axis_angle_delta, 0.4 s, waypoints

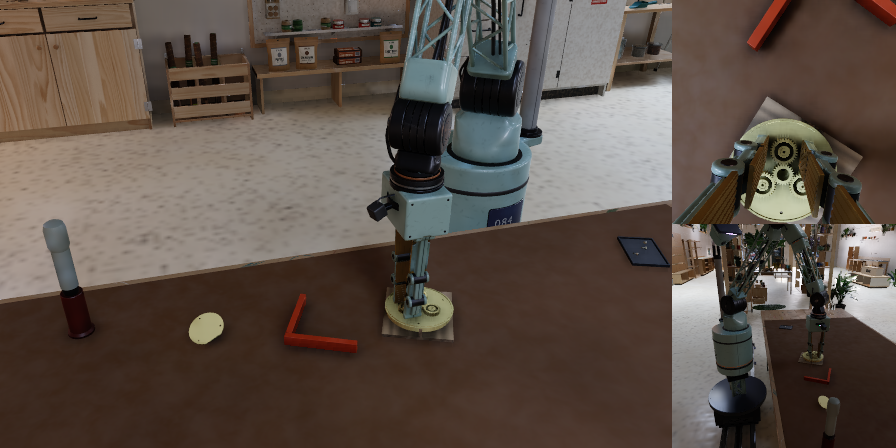R 395 -532 53, 0 -1 -100, -97 26 0, 38. Base. Camera 1111 -1125 736, -74 45 -49, 52 85 0

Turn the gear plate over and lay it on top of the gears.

position: -0.1 -0.1 0.8; rotation: -0.95 0.00 -0.31 0.1; gripper: 3.8
base: 0.0 0.0 0.0
